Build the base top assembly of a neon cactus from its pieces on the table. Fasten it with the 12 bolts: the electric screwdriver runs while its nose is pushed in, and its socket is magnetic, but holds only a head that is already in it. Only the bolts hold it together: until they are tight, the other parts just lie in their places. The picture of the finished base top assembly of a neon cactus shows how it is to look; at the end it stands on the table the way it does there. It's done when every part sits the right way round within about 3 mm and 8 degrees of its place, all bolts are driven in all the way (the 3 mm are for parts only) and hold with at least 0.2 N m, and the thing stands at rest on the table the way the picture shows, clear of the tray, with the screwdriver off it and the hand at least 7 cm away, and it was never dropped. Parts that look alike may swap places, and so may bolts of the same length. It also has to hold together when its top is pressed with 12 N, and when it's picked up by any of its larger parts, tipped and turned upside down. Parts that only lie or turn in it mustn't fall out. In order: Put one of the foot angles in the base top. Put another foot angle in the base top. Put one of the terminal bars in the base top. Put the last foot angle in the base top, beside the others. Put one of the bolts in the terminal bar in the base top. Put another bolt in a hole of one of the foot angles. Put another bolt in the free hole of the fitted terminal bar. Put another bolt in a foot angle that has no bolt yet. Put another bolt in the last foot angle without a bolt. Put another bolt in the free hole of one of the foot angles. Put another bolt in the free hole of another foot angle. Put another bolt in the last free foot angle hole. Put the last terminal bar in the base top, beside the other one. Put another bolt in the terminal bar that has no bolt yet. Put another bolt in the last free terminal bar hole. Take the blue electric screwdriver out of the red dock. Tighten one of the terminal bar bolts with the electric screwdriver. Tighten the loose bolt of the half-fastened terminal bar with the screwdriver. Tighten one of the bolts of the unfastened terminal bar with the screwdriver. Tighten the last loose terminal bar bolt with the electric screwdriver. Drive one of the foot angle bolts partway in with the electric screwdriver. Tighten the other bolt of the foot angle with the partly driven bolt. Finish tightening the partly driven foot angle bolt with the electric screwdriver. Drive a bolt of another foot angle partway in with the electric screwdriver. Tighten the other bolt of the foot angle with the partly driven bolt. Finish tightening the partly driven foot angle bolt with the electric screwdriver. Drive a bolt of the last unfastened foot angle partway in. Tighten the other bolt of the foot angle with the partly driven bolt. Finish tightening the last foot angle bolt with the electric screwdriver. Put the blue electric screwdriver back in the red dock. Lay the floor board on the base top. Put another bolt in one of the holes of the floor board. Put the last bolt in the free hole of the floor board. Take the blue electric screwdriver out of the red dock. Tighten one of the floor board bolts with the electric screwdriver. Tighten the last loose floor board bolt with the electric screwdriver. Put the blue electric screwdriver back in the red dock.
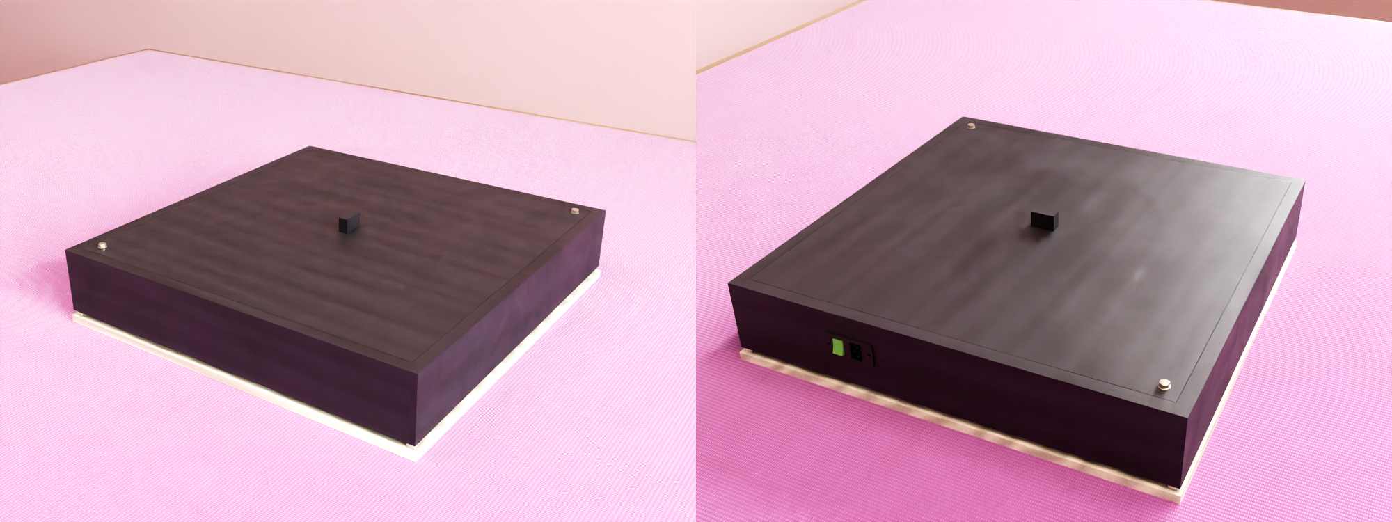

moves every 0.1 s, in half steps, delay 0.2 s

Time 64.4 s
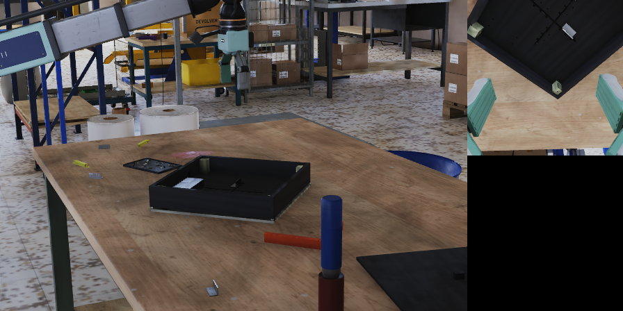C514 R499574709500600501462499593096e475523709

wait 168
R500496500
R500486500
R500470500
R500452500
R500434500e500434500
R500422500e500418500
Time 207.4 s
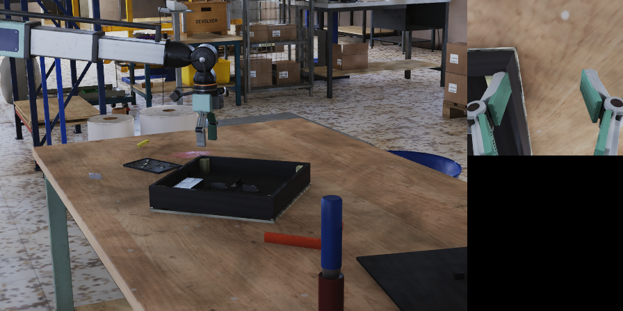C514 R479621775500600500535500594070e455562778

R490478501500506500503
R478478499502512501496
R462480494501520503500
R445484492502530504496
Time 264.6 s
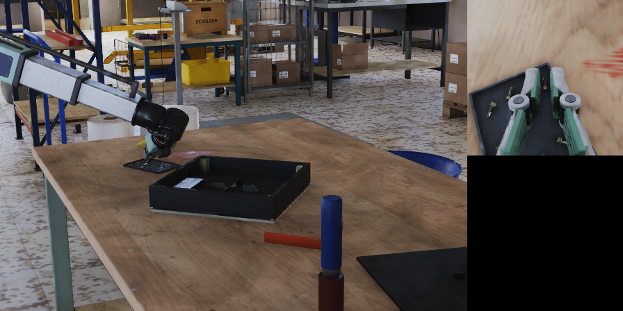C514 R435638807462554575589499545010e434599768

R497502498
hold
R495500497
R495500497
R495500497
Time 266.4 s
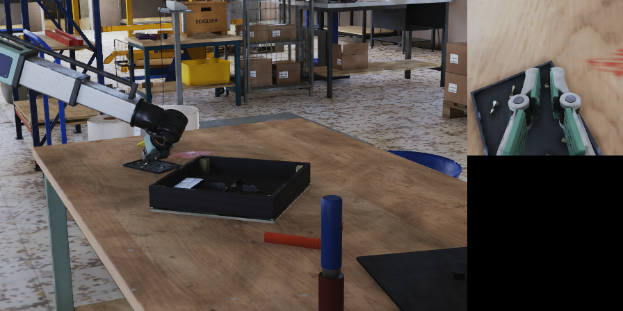C514 R435639806462554575589499545010e433600768

R500504500
hold
R500504500
hold
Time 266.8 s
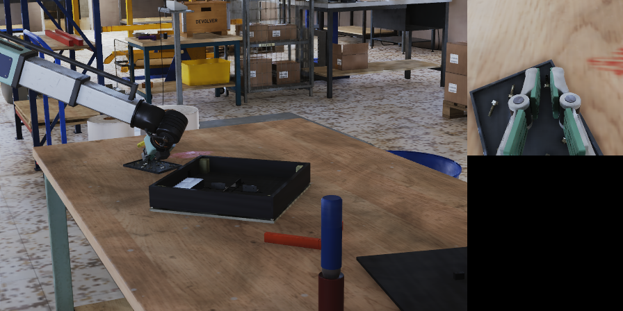C514 R435639806462554575589499545010e433600768

R500504500
R500500500
hold
hold
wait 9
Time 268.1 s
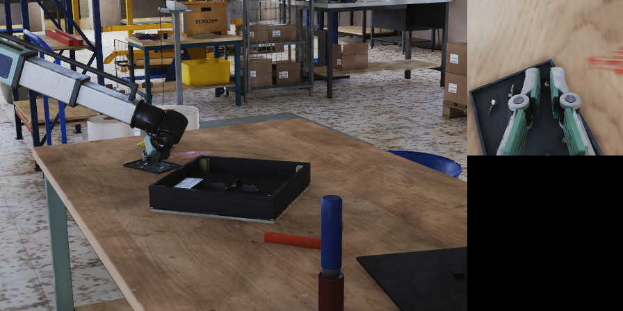C514 R435640806462554575589499545010e433600768

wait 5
R499500502500508500500
R499500502500520500500
R496500502500522500500
R497500501500518500500
hold
hold
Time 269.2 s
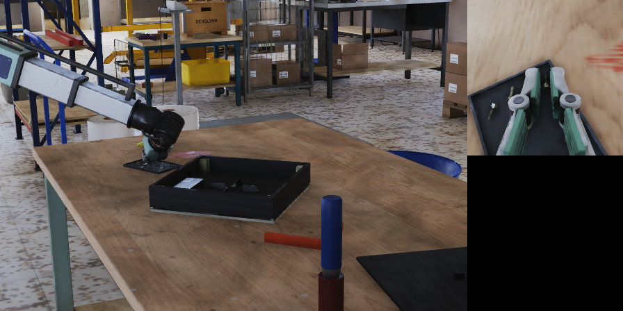C514 R434640807467554578592499539010e430600767

hold
hold
hold
hold
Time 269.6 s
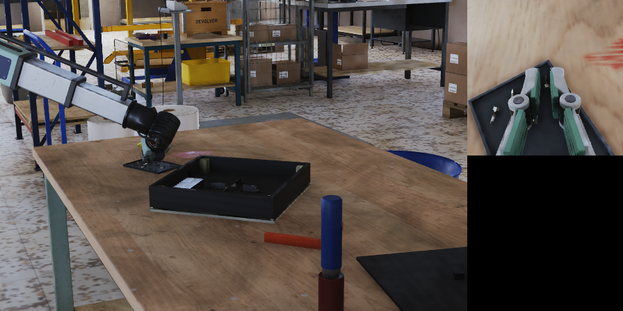C514 R434640807471554579594499535010e428600766

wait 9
R500500500500500500490
hold
hold
hold
hold
hold
hold
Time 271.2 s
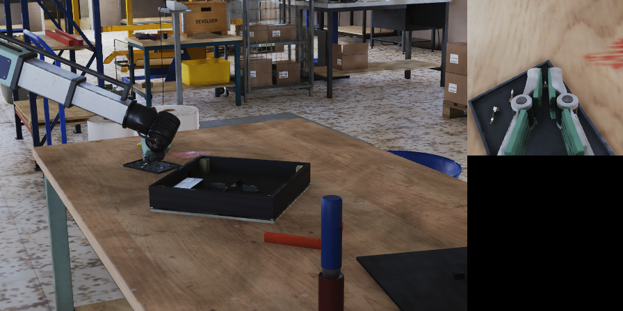C514 R434640807471554579594499535006e428600766

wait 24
R500498500
R500492500
R500484500
R500472500
R504460498
R510444490497502498500
R522432473490504497500
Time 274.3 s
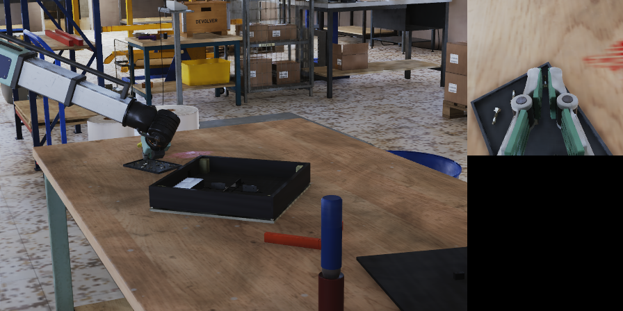C514 R434638807471554579594499535006e428598766

R540428449482508495500
R557432429474510492500
R572442410469512489500
R578452399465514489500
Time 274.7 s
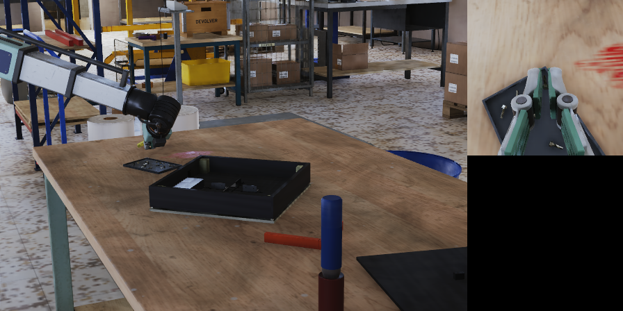C514 R437629803473557577594499534006e429589764

R582460395463514488500
R581468397462514490500
R578474399464514491500
R569480410467514493500
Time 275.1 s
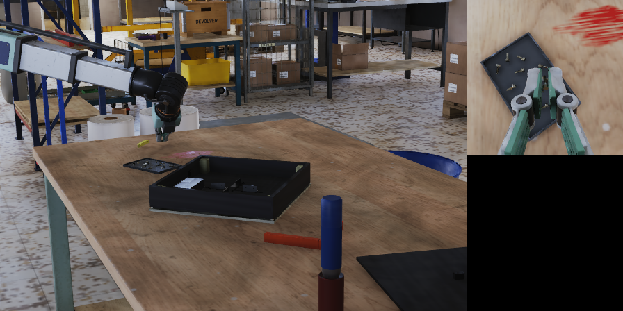C514 R448620789481571568596500528006e435575757

R554486429473510494500
R539490448480508495500
hold
R511498485
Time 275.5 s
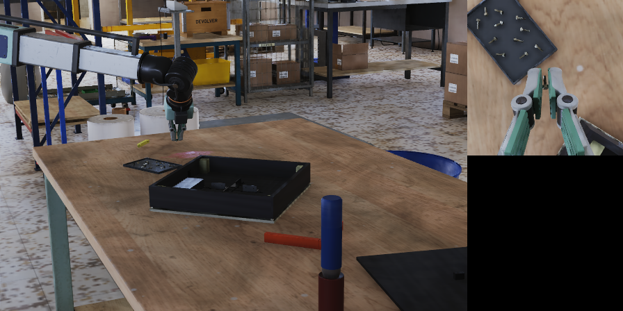C514 R458617776488581557598500522006e442566750

hold
hold
hold
hold
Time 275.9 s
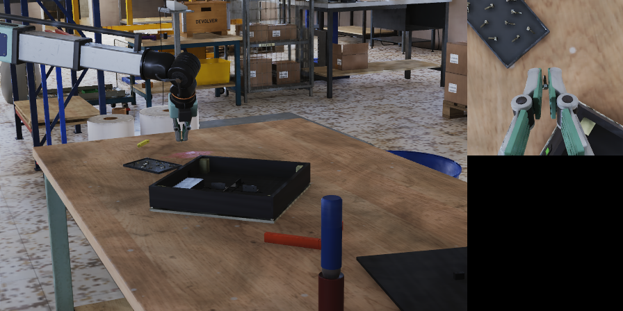C514 R462616771490585551598500519006e444565749

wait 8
R505498496498500499500
R513496485494502499500
R527494469489504499500
R544494451481508496500
R559492432475510495500
